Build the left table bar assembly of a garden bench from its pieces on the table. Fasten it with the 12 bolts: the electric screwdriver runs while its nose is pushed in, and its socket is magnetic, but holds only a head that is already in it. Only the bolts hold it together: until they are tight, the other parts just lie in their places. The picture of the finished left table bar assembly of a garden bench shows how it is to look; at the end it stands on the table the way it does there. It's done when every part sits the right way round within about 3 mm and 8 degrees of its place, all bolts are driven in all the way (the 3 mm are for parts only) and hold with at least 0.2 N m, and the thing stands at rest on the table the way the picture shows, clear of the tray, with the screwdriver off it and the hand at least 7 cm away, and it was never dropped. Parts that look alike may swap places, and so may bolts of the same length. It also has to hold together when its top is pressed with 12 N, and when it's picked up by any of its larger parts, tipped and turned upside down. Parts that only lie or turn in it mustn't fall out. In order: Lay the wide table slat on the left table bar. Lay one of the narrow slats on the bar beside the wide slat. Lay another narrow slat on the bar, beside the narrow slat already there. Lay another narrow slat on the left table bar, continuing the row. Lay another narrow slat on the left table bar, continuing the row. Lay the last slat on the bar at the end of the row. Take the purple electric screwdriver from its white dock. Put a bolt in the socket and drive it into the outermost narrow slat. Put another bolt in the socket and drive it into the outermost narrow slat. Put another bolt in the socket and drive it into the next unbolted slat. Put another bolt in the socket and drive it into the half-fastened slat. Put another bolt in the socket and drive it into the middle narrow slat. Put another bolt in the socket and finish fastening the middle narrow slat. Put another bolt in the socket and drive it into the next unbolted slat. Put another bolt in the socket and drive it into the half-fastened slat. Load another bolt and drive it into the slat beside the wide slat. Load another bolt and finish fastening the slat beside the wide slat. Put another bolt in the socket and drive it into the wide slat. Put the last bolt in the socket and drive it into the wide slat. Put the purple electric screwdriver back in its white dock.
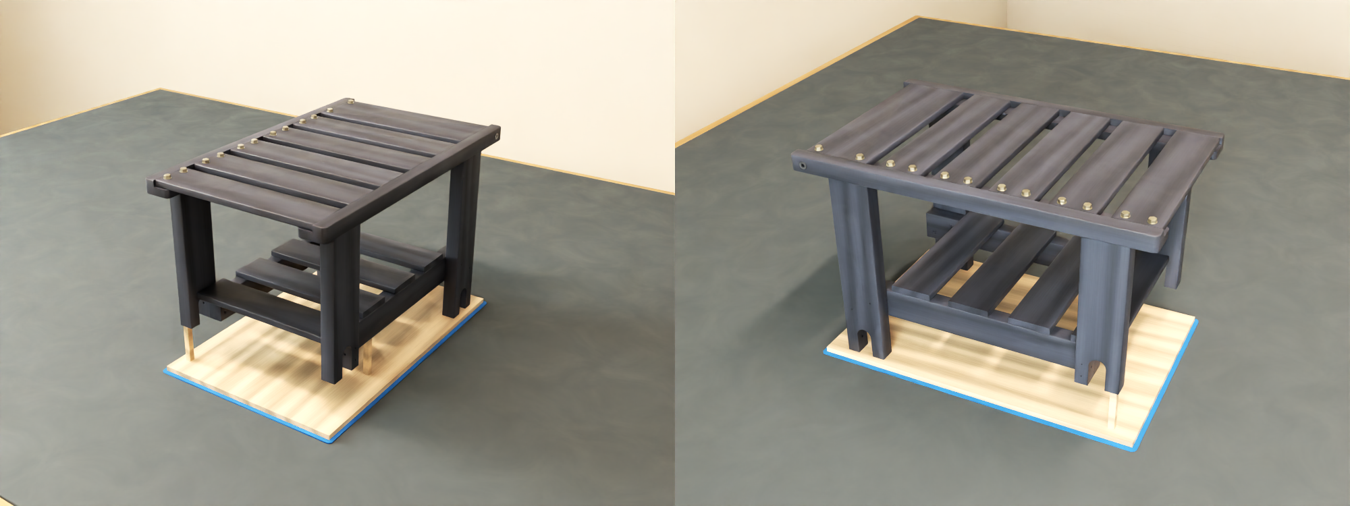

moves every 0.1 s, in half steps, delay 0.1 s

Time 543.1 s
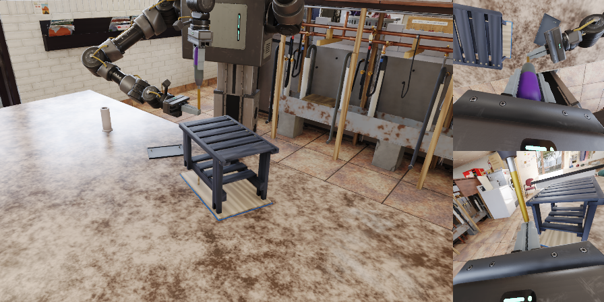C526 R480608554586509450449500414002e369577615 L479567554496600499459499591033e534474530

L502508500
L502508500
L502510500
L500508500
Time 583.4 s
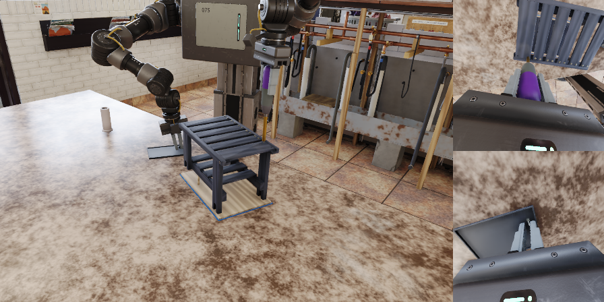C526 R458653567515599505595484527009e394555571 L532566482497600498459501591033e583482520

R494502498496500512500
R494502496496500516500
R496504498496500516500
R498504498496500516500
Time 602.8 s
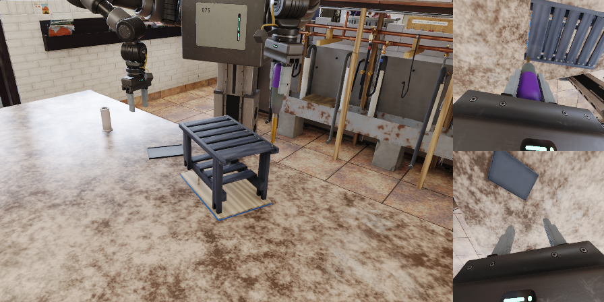C526 R420611568500600500449500414059e373507586 L538563473496600499459500591033e582482521

L498500502
L500502502
hold
L500500500
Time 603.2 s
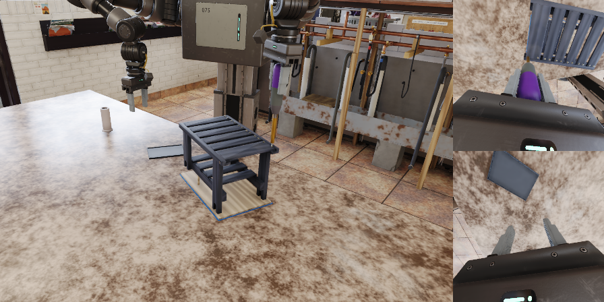C526 R420611568500600500449500414059e373507586 L538563474496600498459500591033e582482520

L498500500
hold
L500502500
L500504500
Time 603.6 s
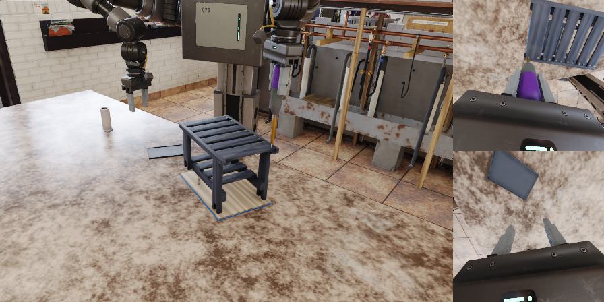C526 R420611568500600500449500414059e373507586 L537563474496600498459500591033e581482520

L500508500
L500510500
L500510500
hold
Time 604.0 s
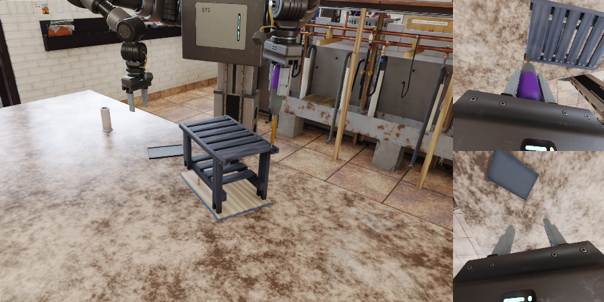C526 R420611568500600500449500414059e373507586 L537564474497600498459500591033e581483520

hold
hold
hold
hold
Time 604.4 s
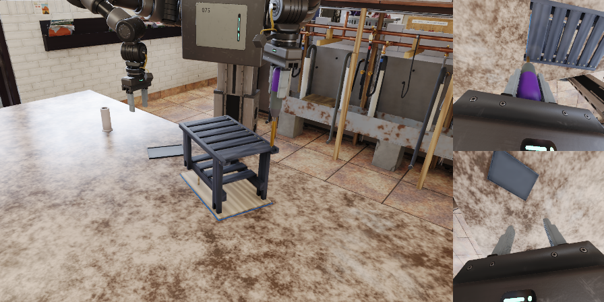C526 R420611568500600500449500414059e373507586 L537565473496600499459500591033e582483520

hold
hold
hold
hold
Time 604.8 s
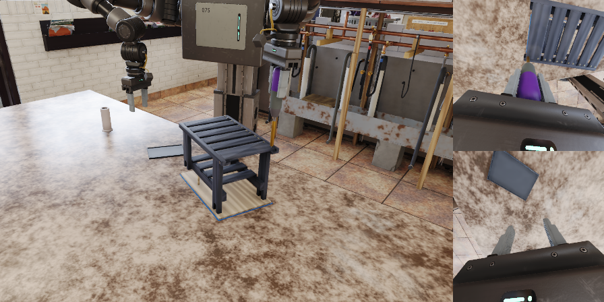C526 R420611568500600500449500414059e373507586 L537565473496600499459500591033e582483520

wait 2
L500498502
L500502500
L500506500
L500510500
L500514500
L500514500
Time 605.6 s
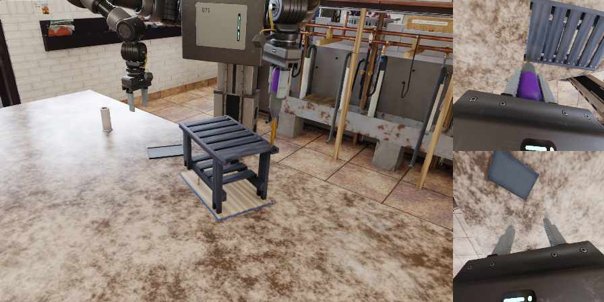C526 R420611568500600500449500414059e373507586 L537566474496600498459500591033e582484519

L500514500
hold
hold
L502512500
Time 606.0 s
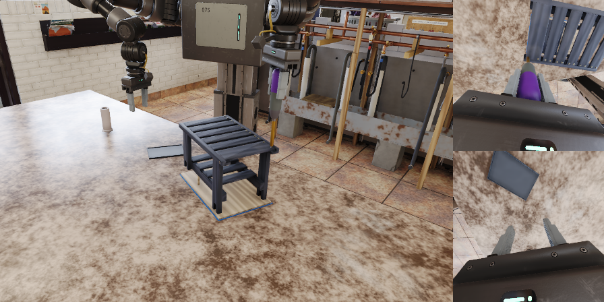C526 R420611568500600500449500414059e373507586 L537566474497600498459500591033e582484519

hold
hold
L502512500
hold
